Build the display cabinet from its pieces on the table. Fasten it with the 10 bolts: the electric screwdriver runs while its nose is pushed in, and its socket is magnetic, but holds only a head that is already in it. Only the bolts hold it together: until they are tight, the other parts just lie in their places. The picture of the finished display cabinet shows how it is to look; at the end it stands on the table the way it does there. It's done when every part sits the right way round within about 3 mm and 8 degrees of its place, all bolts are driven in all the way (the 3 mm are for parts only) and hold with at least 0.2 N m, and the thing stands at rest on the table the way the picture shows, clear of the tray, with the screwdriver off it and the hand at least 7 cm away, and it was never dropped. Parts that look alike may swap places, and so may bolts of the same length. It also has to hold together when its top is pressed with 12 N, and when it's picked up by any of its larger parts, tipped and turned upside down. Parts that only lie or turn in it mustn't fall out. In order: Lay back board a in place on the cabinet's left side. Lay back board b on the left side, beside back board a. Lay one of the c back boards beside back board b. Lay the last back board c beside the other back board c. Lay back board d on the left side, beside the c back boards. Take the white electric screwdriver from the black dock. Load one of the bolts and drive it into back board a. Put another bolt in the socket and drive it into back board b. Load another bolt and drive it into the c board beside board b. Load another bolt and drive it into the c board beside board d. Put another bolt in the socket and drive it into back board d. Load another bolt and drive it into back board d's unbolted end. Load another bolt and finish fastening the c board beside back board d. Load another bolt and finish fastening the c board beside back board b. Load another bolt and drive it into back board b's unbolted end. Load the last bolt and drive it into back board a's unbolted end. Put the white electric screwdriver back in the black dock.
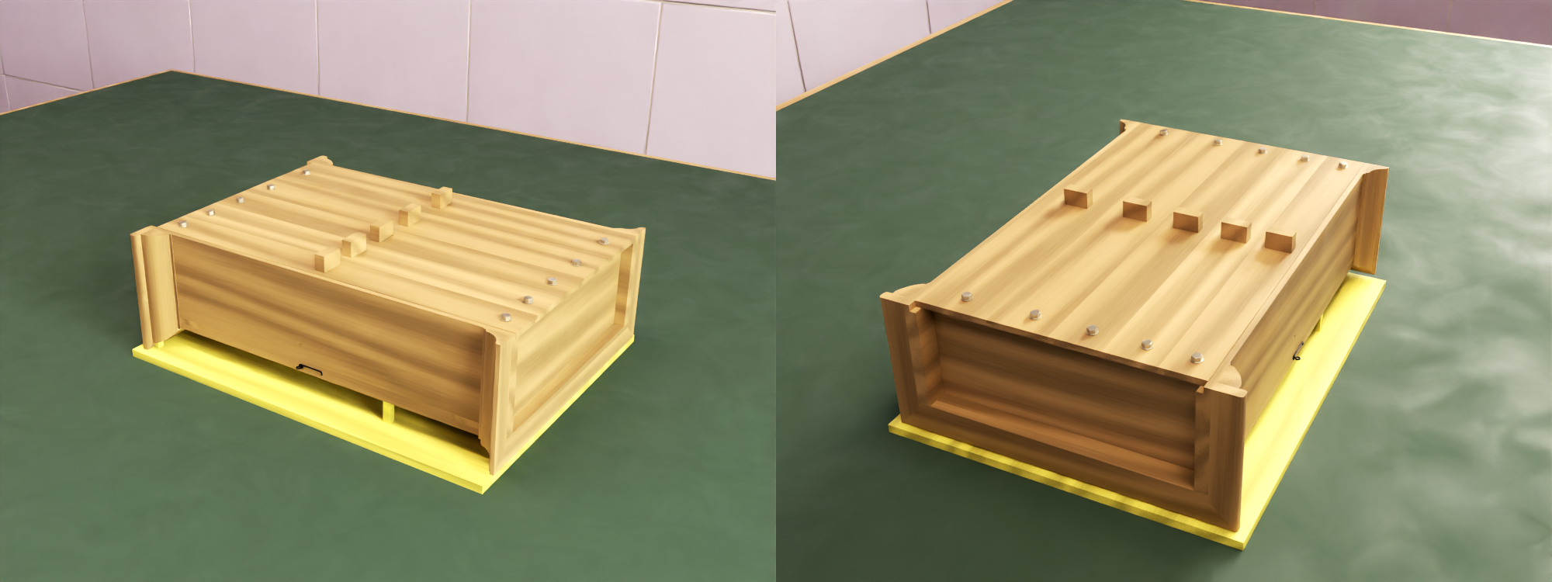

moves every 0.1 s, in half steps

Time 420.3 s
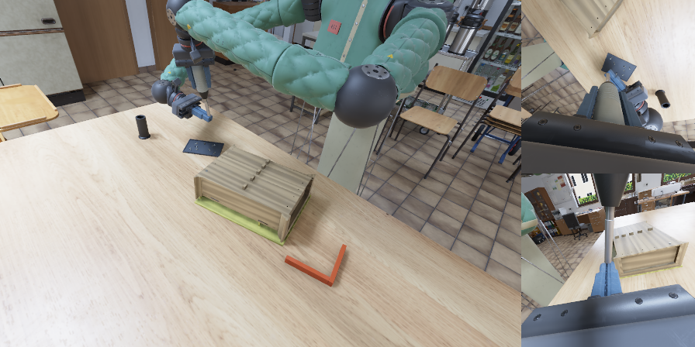C539 R468617463587519454453500412001e445580609 L462585455512596524401514494037e558546370

L522492535469500517500
L522494533469500517500
L517496523478512511500
L508500508493526504500
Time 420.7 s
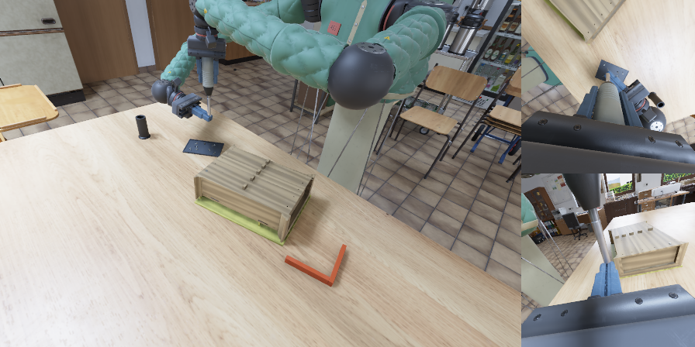C539 R468617464587519454453500412001e444580610 L466584462499600500400499496037e554538372

L504500501500534500500
L502498499501536498500
L502496501500536500500
L504496501502536501500e497500503
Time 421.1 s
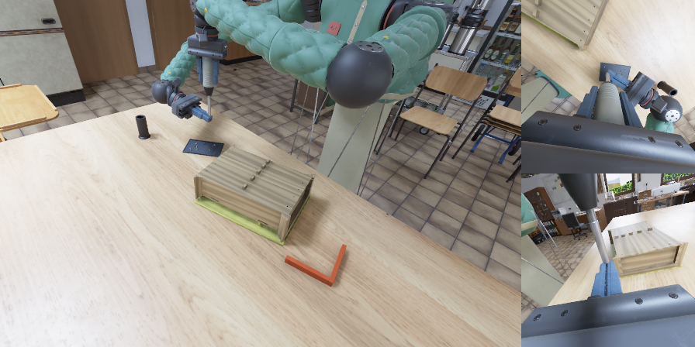C539 R468617463587519454453500412001e444580609 L466584462500600500402500520037e554538372

L504496501502536501500
L504498499500536500500
L504500499500538500500
L502498501500538500500
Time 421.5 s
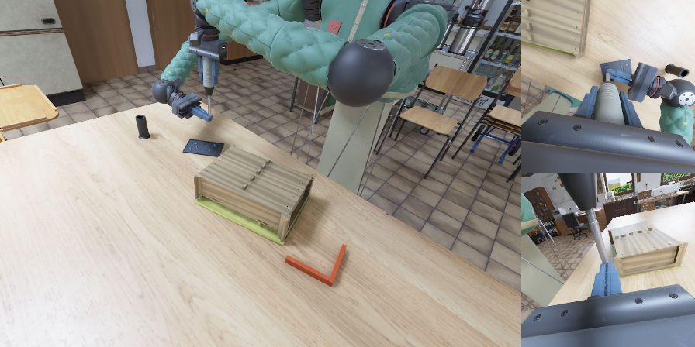C539 R468617463587519454453500412001e445579609 L466584463499600501413499549037e554537372

L502496501500536500500
L504496501500536500500
L504496499500536500500
L502496499500536500500
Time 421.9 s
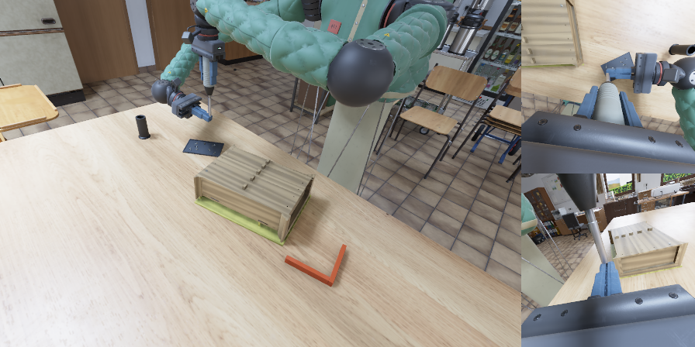C539 R468617463587519454453500412001e445579609 L466584463500600500428500569037e554537372

L502496501499536502500e495498503
L502498501499536502500
L502498501500536500500
L502496499500534500500
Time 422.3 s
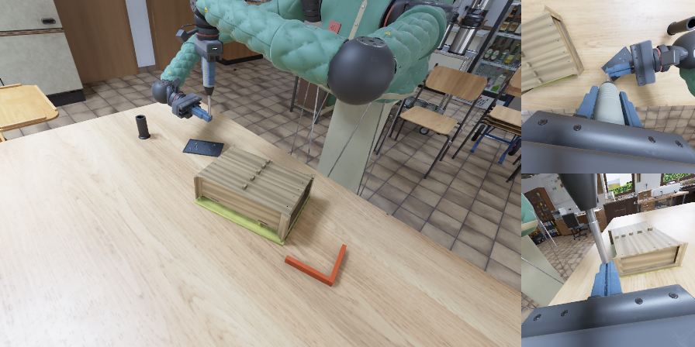C539 R468617463587519454453500412001e444580610 L466584463500600500452500588037e554536372

L504498499500524500500
L504498501500510500500
hold
L502498499
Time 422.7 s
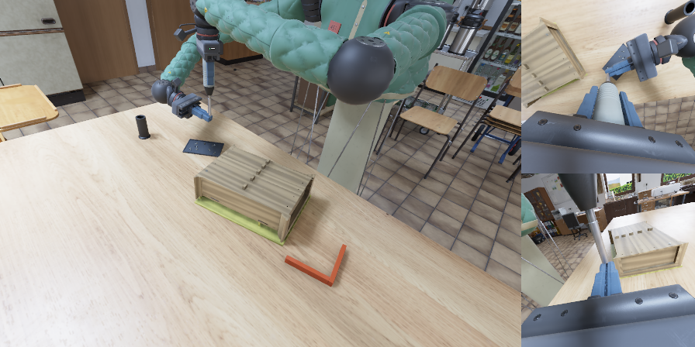C539 R468617463587519454453500412001e444580609 L466584463500600500462500593037e554536372

hold
hold
L504498501499500502500
hold
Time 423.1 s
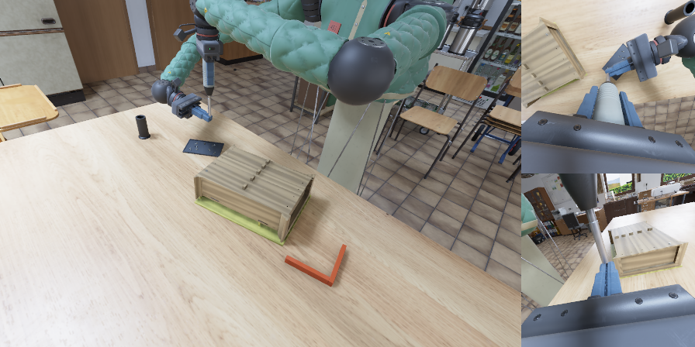C539 R468617463587519454453500412001e444580609 L466584463500600500462500593037e554536372

hold
L502498499
hold
hold
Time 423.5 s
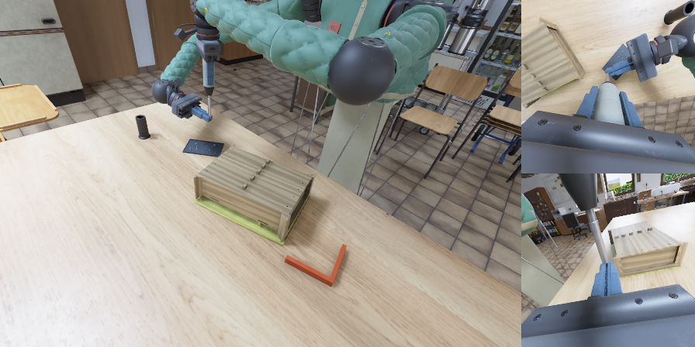C539 R468617463587519454453500412001e444580609 L466584463500600500462499593037e554536372

hold
L504492501
L504490501
hold
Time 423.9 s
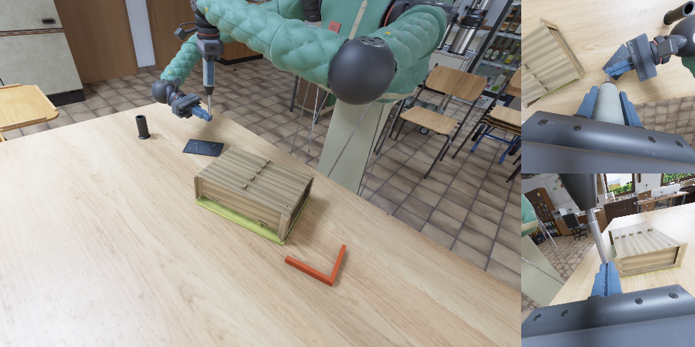C539 R468616463587519454453500412001e444580609 L466584463499600500462500593037e554536372

hold
hold
hold
hold
hold
hold
hold
L502494499
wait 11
L504492501
L504488499502500499500
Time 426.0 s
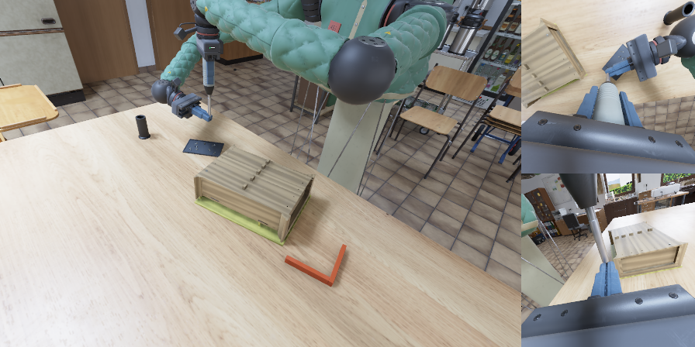C539 R468617463587519454453500412001e444580609 L466583463499600500462500593037e554536372

L498490485515494491500
L489496470527486484500
L484504460534482480500
L480508459532482480500e513544497
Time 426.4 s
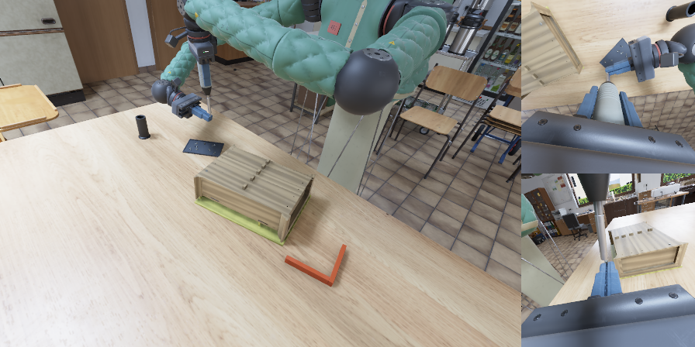C539 R468616463587519454453500412001e444580609 L464583459507599514456490589037e558542370

L486508474520488487500
L498504493507496496500
L507498506498500501500
L511492513493500504500
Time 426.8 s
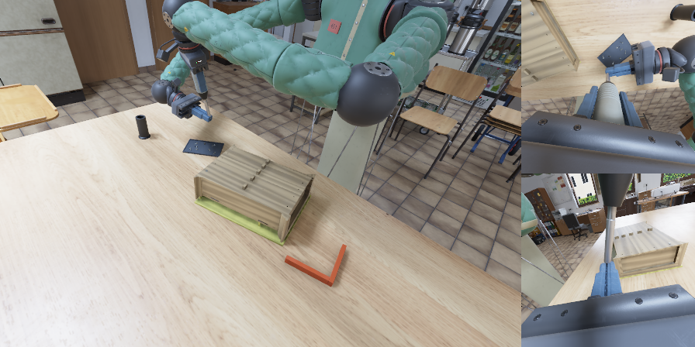C539 R468617463587519454453500412001e445579610 L462585454514595527449484584037e559545369

L515490521483500510500
L518490525474500514500
L519492530469500517500e474464514
L518494532469498517500
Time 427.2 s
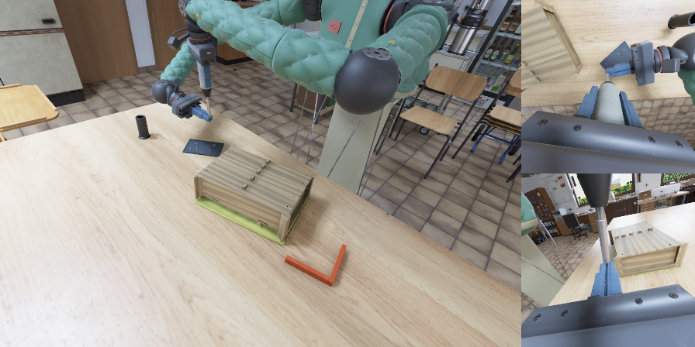C539 R468617463587519454453500412001e445580609 L465584460504600509450494586037e556538371

L515496521481486509500
L507496506495472503500
L504500499500466500500
L504498499500464500500
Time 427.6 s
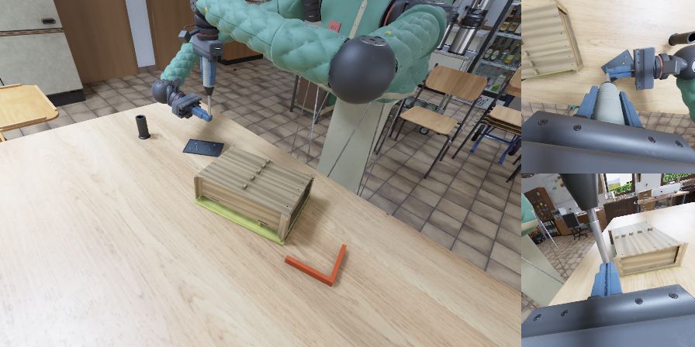C539 R468617463587519454453500412001e444580609 L466584462499600500435500576037e554536372

L504496501500464500500
R502494501 L503496503500464500500
L501498502500464500500e495504505
L502498501500464500500
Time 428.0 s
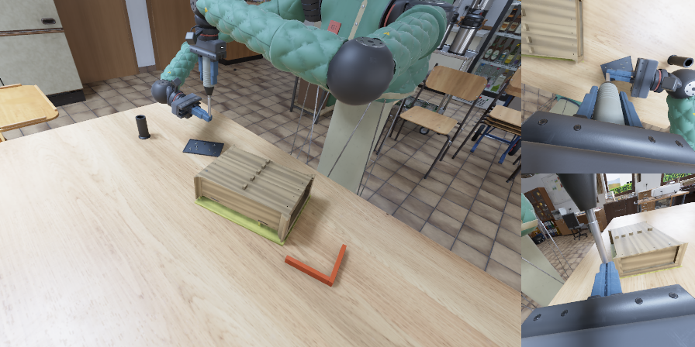C539 R468617463587519454453500412001e445579609 L466584463500600500417500555037e554536372

L504500499502464501500
R504498499 L504502499502464501500
L502498499500464500500
L502498501500464500500
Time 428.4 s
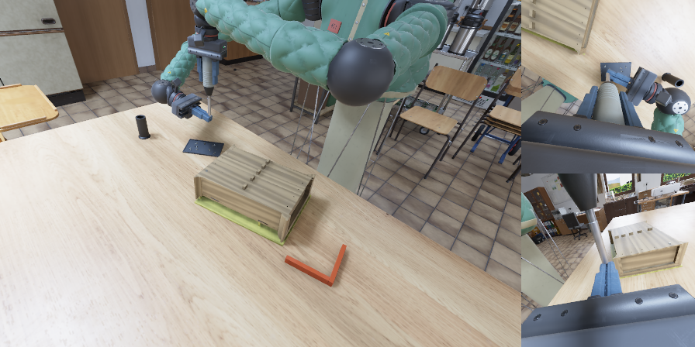C539 R468617463587519454453500412001e445579609 L466584463500600500405500530037e554537372

L504498501500464500500
L504498499500464500500e498504501
L504498499499464502500
L502496499500464500500
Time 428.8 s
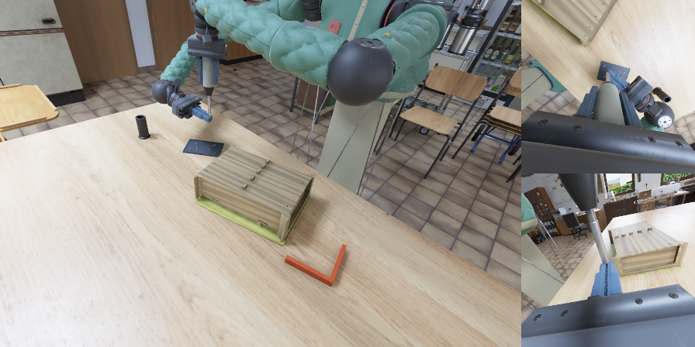C539 R468617463587519454453500412001e445580609 L466584463500600500400500503037e554537372

L502496499500464500500
L504498501500466500500
L504498501499478502500
R502494501 L504500501
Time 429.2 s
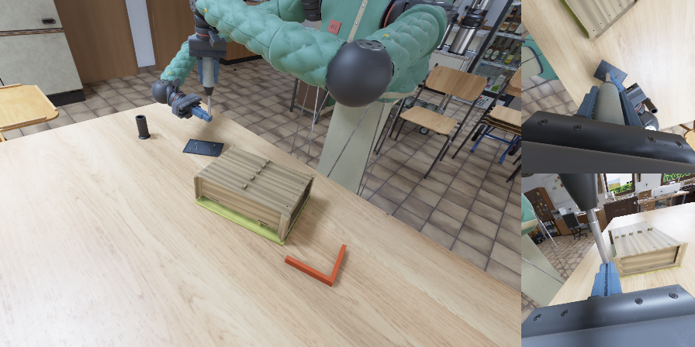C539 R468617463587519454453500412001e445580609 L466584463500600500402500479037e553537372

L502500499
L502498499
hold
L502498499500500500500
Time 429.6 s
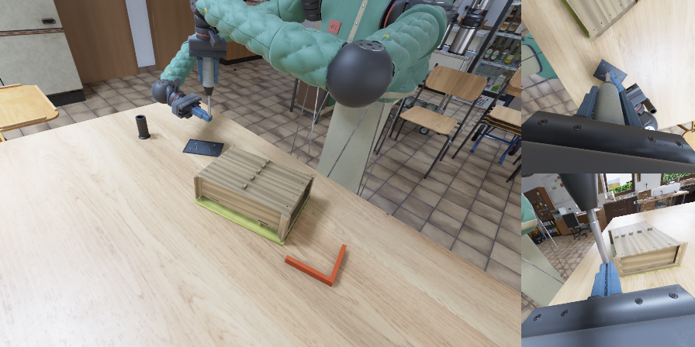C539 R468617463587519454453500412001e445579609 L466584463500600500402500479037e554537372

hold
hold
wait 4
L504494501
L502490501
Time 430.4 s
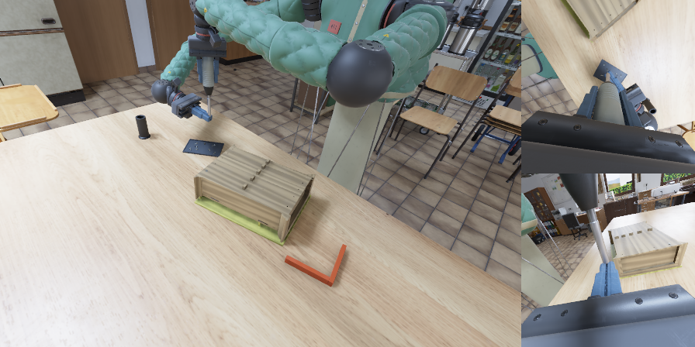C539 R468617463587519454453500412001e445579609 L466584462500600500402500479037e554537372

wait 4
R504498499
hold
hold
hold
L504494499
hold
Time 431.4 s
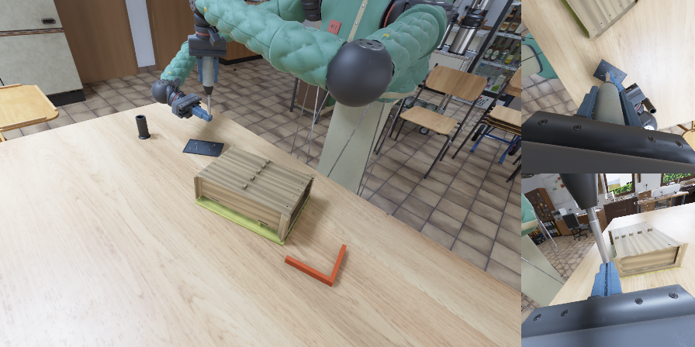C539 R468616463587519454453500412001e445580609 L466583462500600500402500479037e554537372

hold
hold
L502494501
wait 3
L504494499
hold
L504492501500502500500
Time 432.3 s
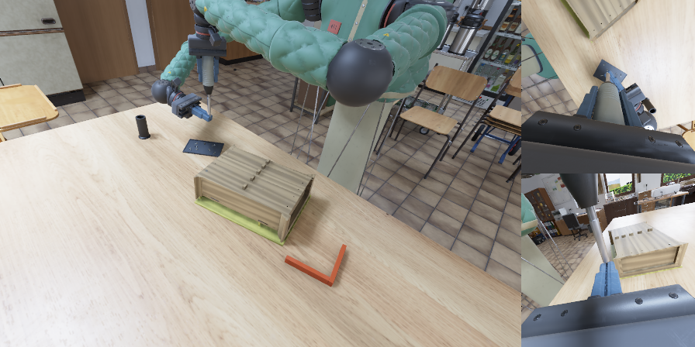C539 R468616463587519454453500412001e445580609 L466583462500600500402500479037e554537372

L504484501500510500500
L502478499500524500500
L502478499500542500500
L504480499500556500500e498492501
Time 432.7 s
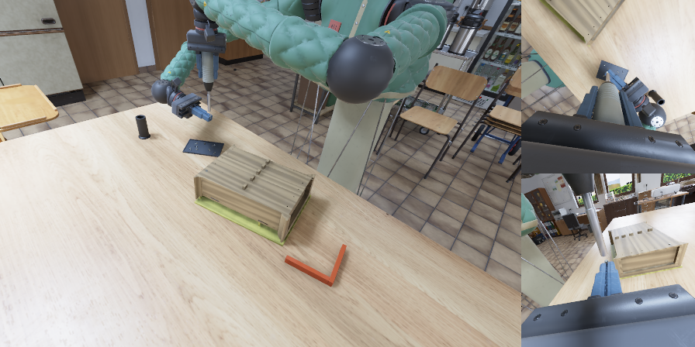C539 R468616463587519454453500412001e445580609 L466580462500600500400500503037e553536372

L505480497500562500500
L505482497501558502500
L504484499502548501500
L504484499500536500500
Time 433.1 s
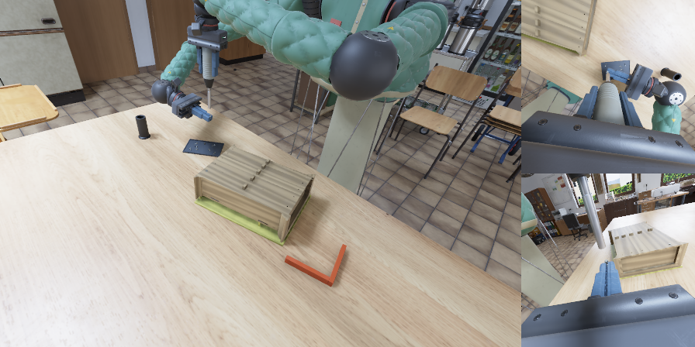C539 R468617463587519454453500412001e445579609 L466577462500600501408499539037e554534372

L504490501500518500500
hold
hold
hold
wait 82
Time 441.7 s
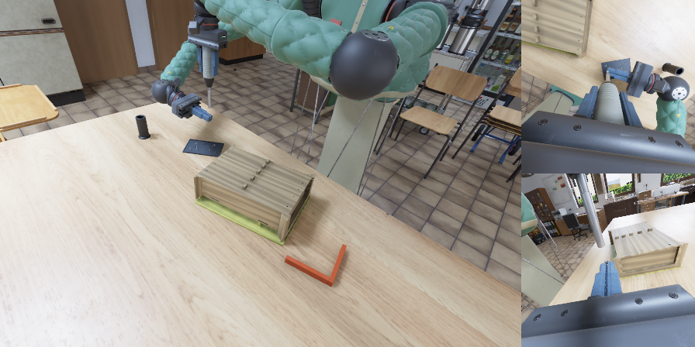C539 R468616463587519454453500412001e445579609 L466577462500600501411500547037e554533372

L500496492505488497500
L494500482513470491500e505518497
R502498499 L489506472519454484500
L485512469522446481500
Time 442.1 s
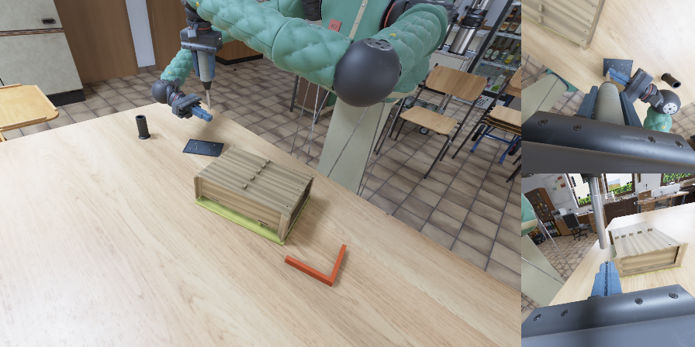C539 R468617463587519454453500412001e445579609 L464578458507599512403504522037e556536371

L487518472522448479500
L491522479518454478500
L495518488512470487500e499524504
L501512498
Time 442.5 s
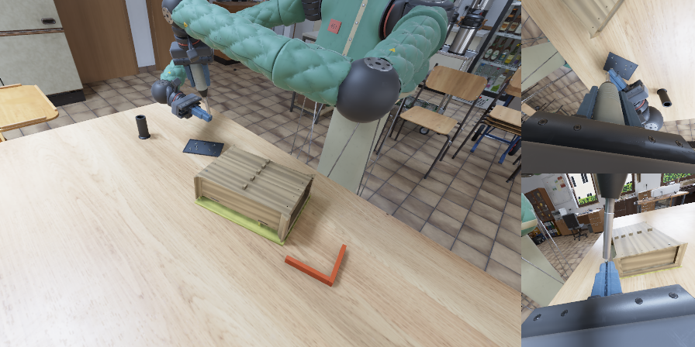C539 R468617463587519454453500412001e445579609 L462584454514595527401516495037e558543370

L504504501500498500500
L504500501
L506498502498500501500
R502496499 L507496506495500503500
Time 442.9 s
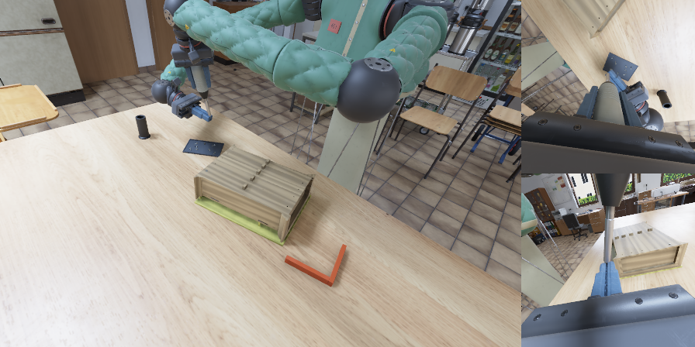C539 R468617463587519454453500412001e445579609 L462585455514596525401515495037e559544369

L512492516485500509500
L519488528476500514500
L522488535469500517500
L520492534469502517500
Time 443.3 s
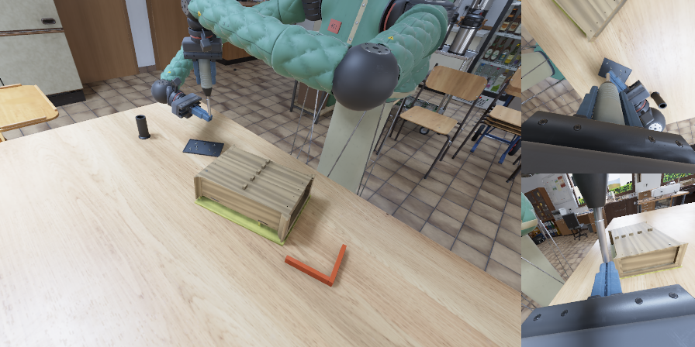C539 R468616463587519454453500412001e445579609 L465584461503600506400504493037e556538371

L515496523478512513500
L507498506493526504500
L502498499500534500500
L502498499500536500500e495500503
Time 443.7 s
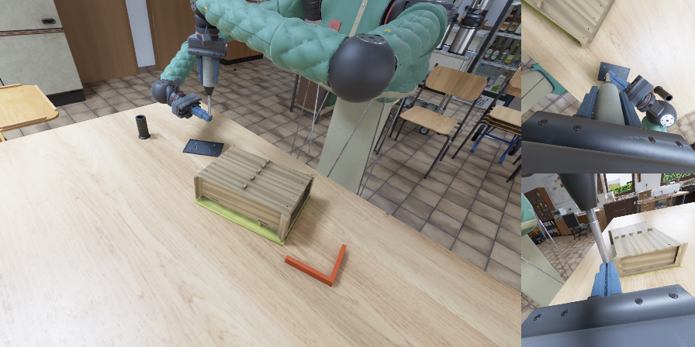C539 R468617463587519454453500412001e445579609 L466584462500600499401500513037e554535372

L504498501500536500500
L504498501500536500500
L504496501500536500500
L504500501500536500500
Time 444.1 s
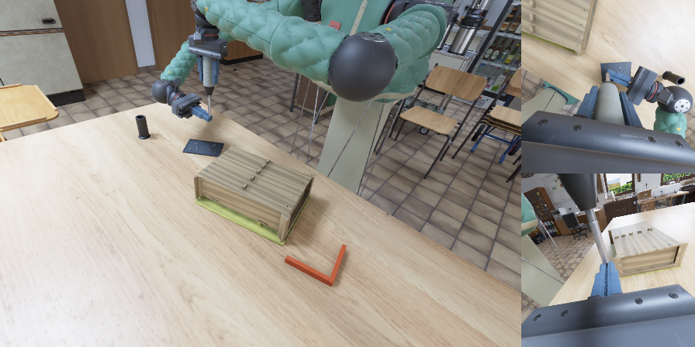C539 R468617463587519454453500412001e444580609 L466584463499600499408500540037e554534372

L504500501500536500500
L504498499500536500500
L504498499500536500500e498500501
L504498499500534500500
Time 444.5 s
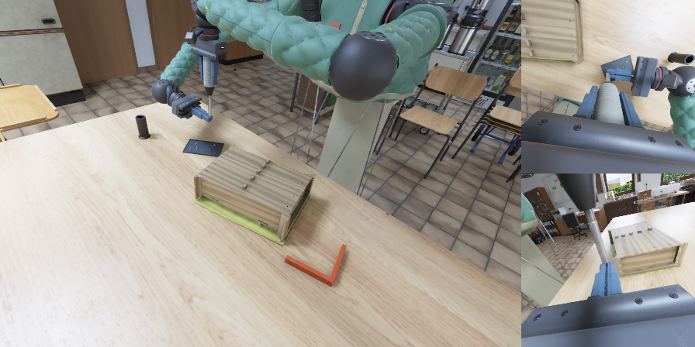C539 R468617463587519454453500412001e444580609 L467584463499600500423500564037e554534372

L504496499500536500500
L504496499500536500500
L504498499500536500500
L504500499499536502500
